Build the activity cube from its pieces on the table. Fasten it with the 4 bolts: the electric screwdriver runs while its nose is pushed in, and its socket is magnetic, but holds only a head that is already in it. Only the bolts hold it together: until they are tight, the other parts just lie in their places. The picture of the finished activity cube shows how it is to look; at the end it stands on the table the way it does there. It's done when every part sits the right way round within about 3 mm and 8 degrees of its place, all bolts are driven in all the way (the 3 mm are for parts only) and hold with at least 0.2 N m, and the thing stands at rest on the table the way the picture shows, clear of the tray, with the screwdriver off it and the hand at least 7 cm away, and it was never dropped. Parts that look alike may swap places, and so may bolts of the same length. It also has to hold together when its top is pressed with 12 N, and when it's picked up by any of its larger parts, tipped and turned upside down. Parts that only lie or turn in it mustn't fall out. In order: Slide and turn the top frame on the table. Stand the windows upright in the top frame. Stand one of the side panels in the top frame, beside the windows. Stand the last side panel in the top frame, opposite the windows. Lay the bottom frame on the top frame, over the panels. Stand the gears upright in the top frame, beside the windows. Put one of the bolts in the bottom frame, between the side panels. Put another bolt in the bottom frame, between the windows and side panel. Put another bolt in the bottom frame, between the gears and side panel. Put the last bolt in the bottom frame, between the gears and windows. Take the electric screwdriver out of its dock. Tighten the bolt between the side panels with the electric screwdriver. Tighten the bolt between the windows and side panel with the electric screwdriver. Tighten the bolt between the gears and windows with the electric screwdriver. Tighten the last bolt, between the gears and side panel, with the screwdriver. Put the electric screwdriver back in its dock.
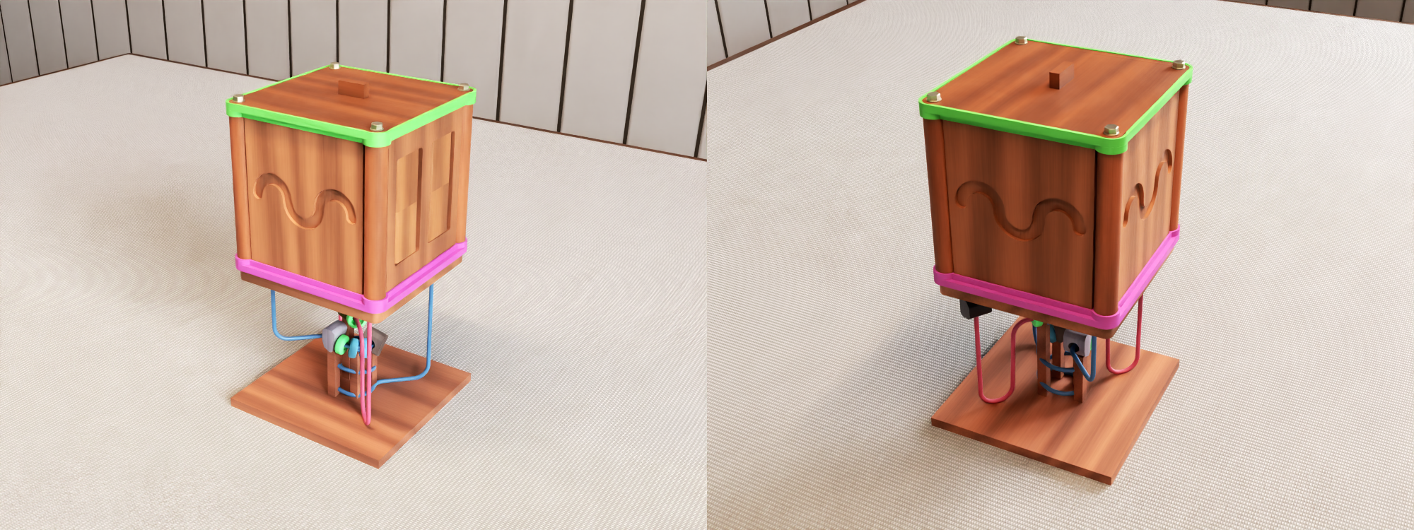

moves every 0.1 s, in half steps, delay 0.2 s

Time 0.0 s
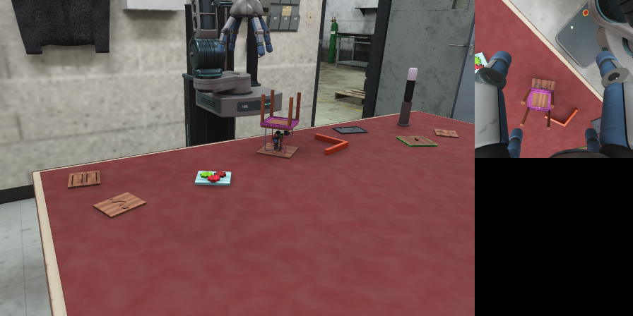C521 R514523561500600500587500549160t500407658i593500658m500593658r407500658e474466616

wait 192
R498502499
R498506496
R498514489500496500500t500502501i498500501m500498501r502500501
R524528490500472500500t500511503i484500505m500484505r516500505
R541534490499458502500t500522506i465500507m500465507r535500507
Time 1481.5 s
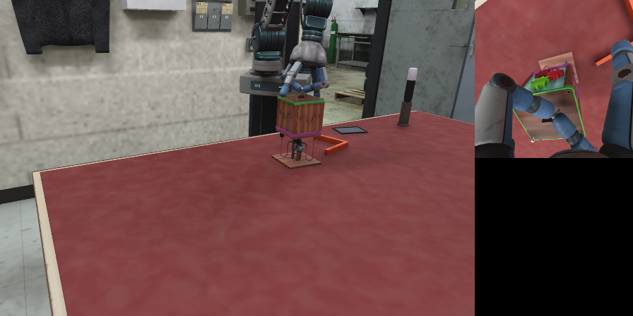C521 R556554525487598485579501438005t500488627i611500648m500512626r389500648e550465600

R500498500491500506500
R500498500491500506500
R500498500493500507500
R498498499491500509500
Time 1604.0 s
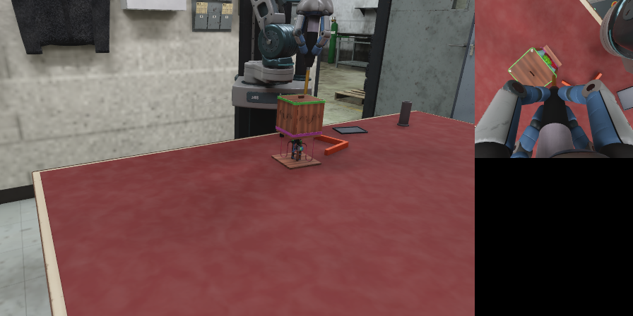C521 R561521535495599489587509548025t500479656i522500656m500524657r478500656e520458594

hold
hold
hold
hold
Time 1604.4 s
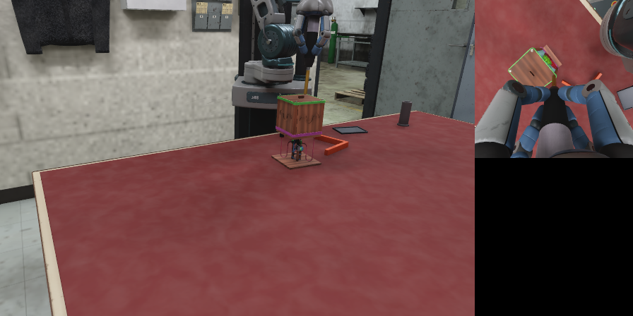C521 R561521535495599489587509548025t500480656i522500656m500524657r478500656e520458594

hold
hold
R498516499
R497510500
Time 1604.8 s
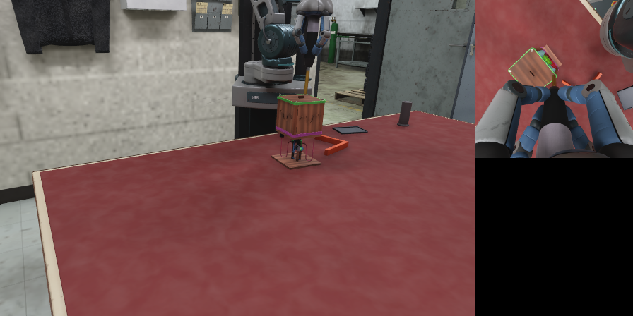C521 R561521535495599489587509548025t500480656i522500656m500524657r478500656e520458594

R497502500
R499496502
R500492503
hold
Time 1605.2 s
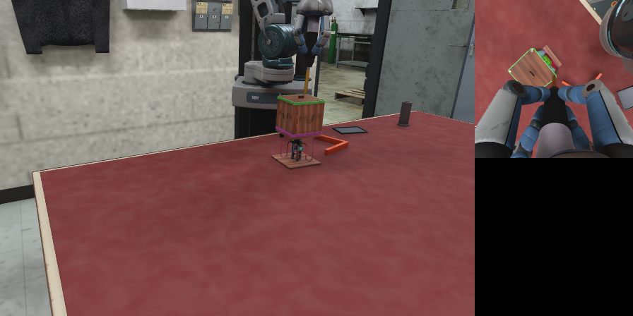C521 R561521535495599489587509548025t500480656i522500657m500524657r478500656e520459594

hold
R499500502
hold
hold
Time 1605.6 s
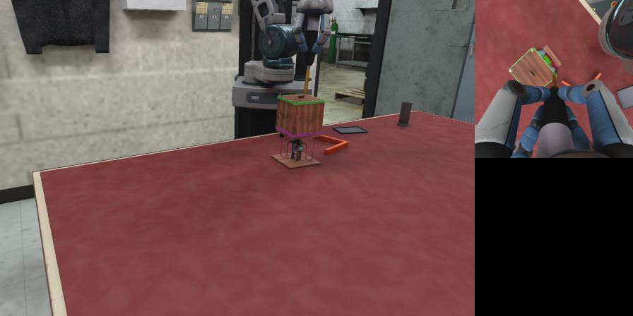C521 R561520535495599489587509548025t500480656i522500657m500524657r478500656e520458593

hold
hold
hold
hold
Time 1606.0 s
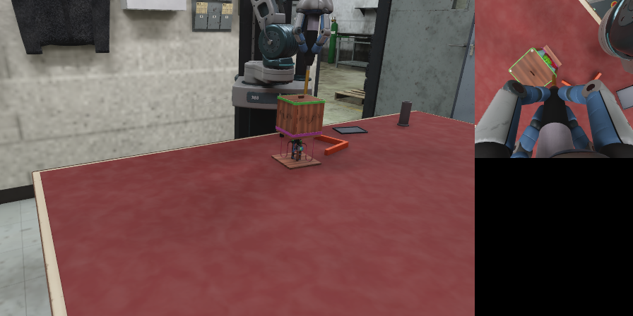C521 R561520535495599489587509548025t500480656i522500657m500524657r478500656e520458594

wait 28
R505500503499500504500
R514500505498500510500
R524502507496500517500
R530504509492502521500
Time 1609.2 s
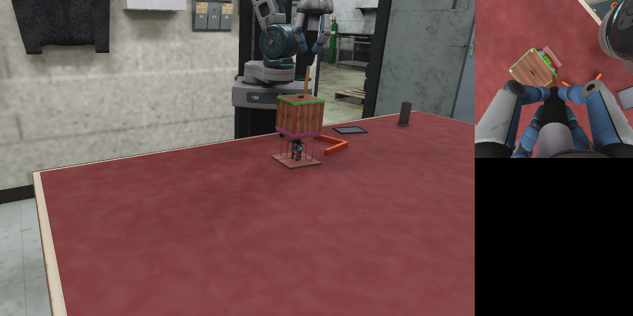C521 R562520535494599488587511548025t500480656i522500657m500524657r478500656e520458593

R532506510492502526500
R534508511490500527500
R531510512490500527500
R529508511492502526500
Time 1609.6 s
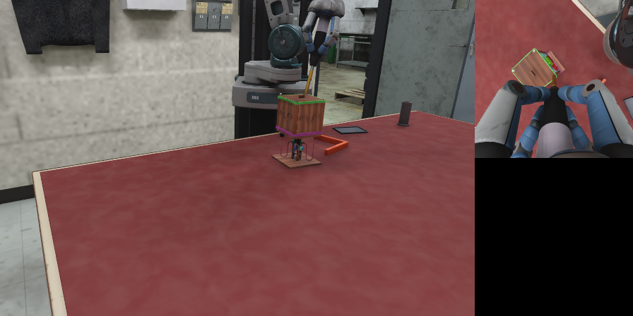C521 R567520537478596484585527546025t500480656i522500657m500524657r478500656e531455585

R521502508495502518500
R512496504498500510500
R503492502
R500492503499500502500
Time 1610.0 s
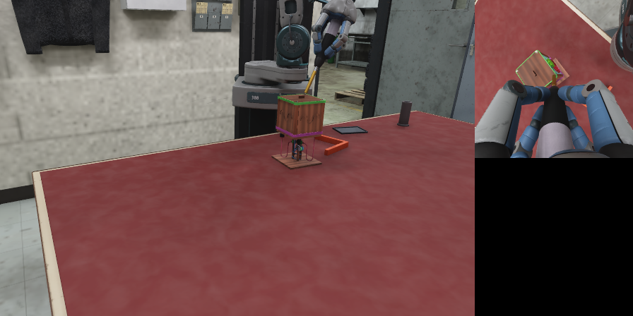C521 R572521538463591479579542544025t500480656i522500657m500524657r478500657e547452583

R500494500
hold
hold
hold
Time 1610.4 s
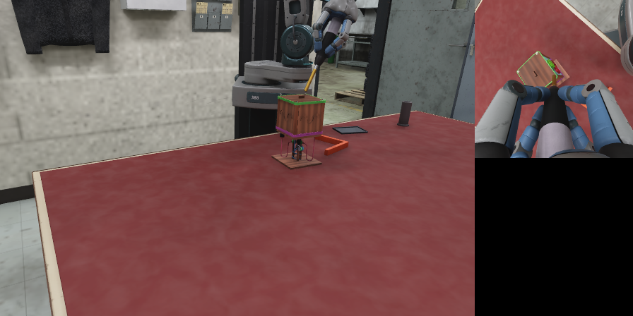C521 R573520539462590479579543543025t500480656i522500657m500524657r478500657e552452589

Re504500508
hold
hold
hold
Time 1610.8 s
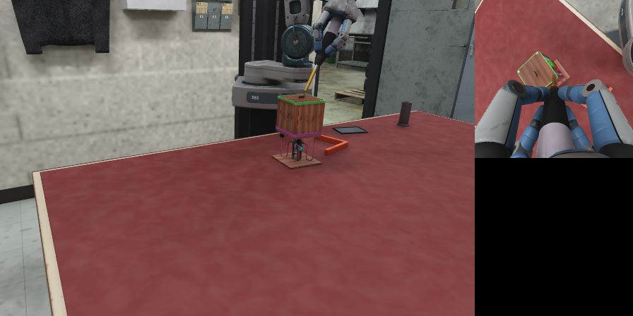C521 R572520539462590479579544543025t500480656i522500657m500524657r478500657e552452589

hold
hold
hold
hold
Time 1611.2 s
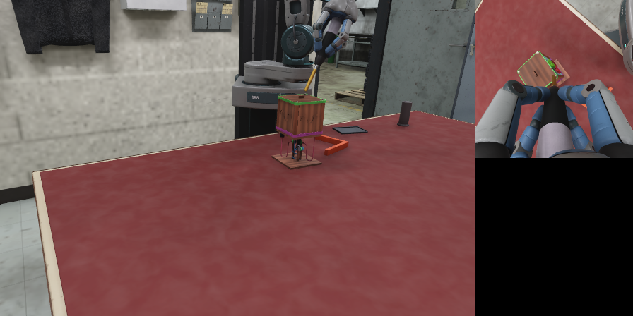C521 R573520539462590479579544543025t500480656i522500657m500524657r478500657e553452590

hold
hold
hold
hold
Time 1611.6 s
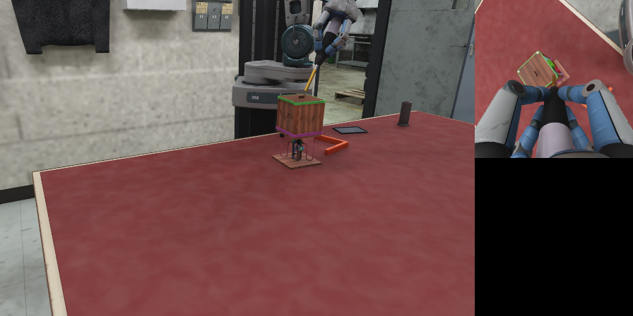C521 R573520539462590479579544543025t500480656i522500657m500524657r478500657e553452590

hold
hold
hold
hold
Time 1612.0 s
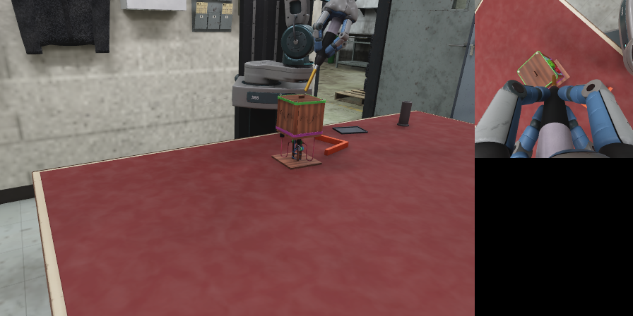C521 R573520539462590479579544543025t500480656i522500657m500524657r478500657e553452590

hold
hold
hold
hold
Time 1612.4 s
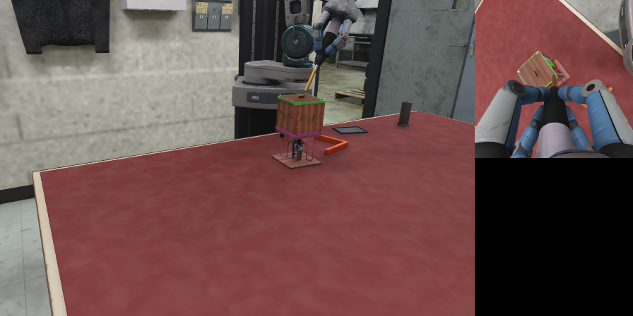C521 R573520539462590479579544543025t500480656i522500657m500524657r478500657e553452590

hold
hold
hold
hold
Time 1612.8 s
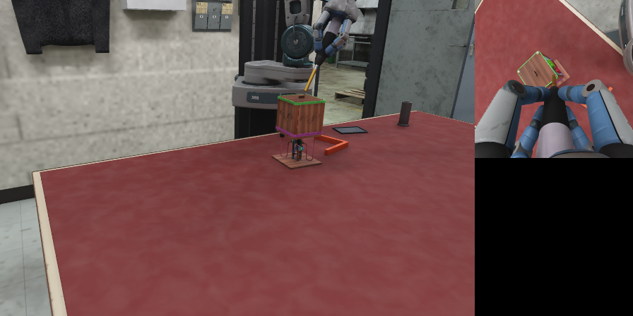C521 R573520539462590479579544543025t500480656i522500657m500524657r478500657e553452590

hold
hold
hold
hold
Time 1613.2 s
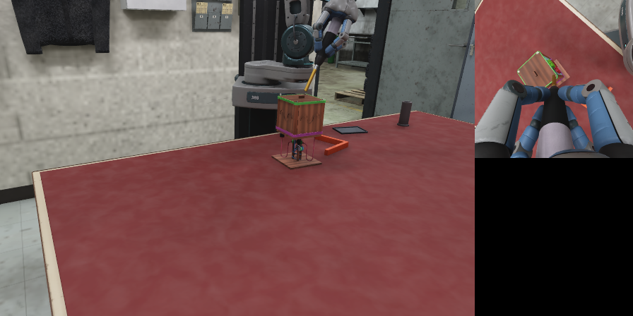C521 R573520539462590479579544543025t500480656i522500657m500524657r478500657e553452590

hold
hold
hold
hold
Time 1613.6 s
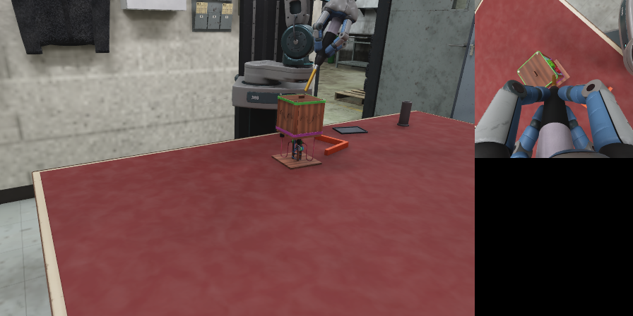C521 R573520539462590479579544543025t500480656i522500657m500524657r478500657e553452590

hold
R498496499
R497494498
R489490495502500497500
